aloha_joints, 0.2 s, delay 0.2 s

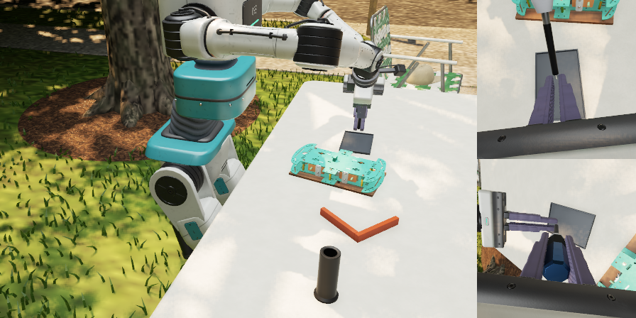R joints 93 18 -108 93 -73 35 66, 450 118 150, 1 63 -77, -1 -77 -63, 28. L joints 77 61 -104 92 -54 50 -81, 447 212 53, 1 -63 -78, -100 -1 0, 9. Torso joints 362. Base. Camera 441 -1195 658, -24 85 -47, 96 27 -1
[1.345, 1.073, -1.822, 1.606, -0.948, 0.868, -1.421, 0.07, 1.626, 0.308, -1.882, 1.626, -1.269, 0.616, 1.153, 0.22, 0.362, 0.000, 0.000, 0.000]

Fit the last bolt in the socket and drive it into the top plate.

[1.356, 1.082, -1.821, 1.621, -0.954, 0.875, -1.407, 0.07, 1.644, 0.326, -1.876, 1.644, -1.261, 0.630, 1.159, 0.14, 0.362, 0.000, 0.000, 0.000]
